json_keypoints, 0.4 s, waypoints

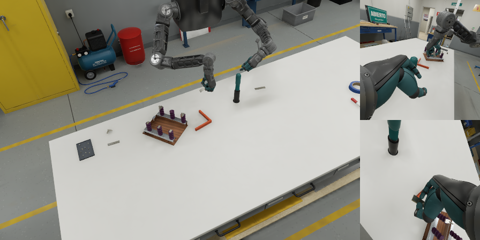R 471 -146 176, -39 -41 -82, 76 36 -54, 5, tips 18 32 107, 18 59 109, 6 45 63, -10 43 56. L 417 154 217, -42 -57 -71, -76 64 -6, 19, tips 16 -23 124, 15 -70 125, 6 -44 74, -10 -40 66. Base. Camera 1788 -666 1340, -68 17 -71, 32 94 -8
{"right": {"points": [517.4, -95.9, 275.1, 461.2, -150.1, 183.1, 480.3, -141.2, 169.6], "thumb": [17.7, 32.1, 106.9], "index": [18.1, 59.3, 108.5], "middle": [6.1, 44.9, 62.6], "ring": [-10.1, 43.2, 55.6]}, "left": {"points": [467.3, 222.0, 302.3, 402.0, 166.6, 216.1, 431.3, 141.8, 218.4], "thumb": [15.5, -23.5, 123.8], "index": [15.3, -70.3, 125.3], "middle": [5.9, -43.8, 73.9], "ring": [-10.1, -40.0, 65.9]}, "base": [0.0, 0.0, 0.000]}

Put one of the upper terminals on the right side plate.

{"right": {"points": [579.0, -238.5, 283.9, 523.3, -281.0, 185.9, 537.6, -271.5, 175.7], "thumb": [17.6, 37.3, 103.8], "index": [19.2, 53.0, 104.6], "middle": [6.2, 44.9, 62.5], "ring": [-10.0, 42.4, 56.3]}, "left": {"points": [467.2, 222.1, 302.0, 401.8, 166.7, 215.8, 431.0, 142.0, 218.1], "thumb": [15.8, -24.1, 123.9], "index": [15.3, -70.6, 125.4], "middle": [5.9, -43.8, 74.0], "ring": [-10.1, -40.0, 66.0]}, "base": [0.1, 0.0, 0.000]}
